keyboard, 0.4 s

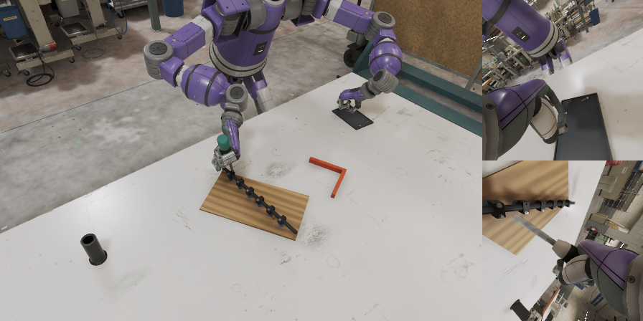R -86 672 679, -76 36 -55, 65 29 -71, 0, tips 35 64 103, 20 37 68, 5 36 68, -9 34 61. L 439 812 1142, -2 100 3, 81 4 -58, 0, tips 18 -41 106, 19 -54 107, 7 -45 63, -10 -43 56. Base. Camera 1596, 0 69 72, 100 -1 0

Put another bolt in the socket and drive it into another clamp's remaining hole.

L> a23 r10 s27 i5 q11 j1
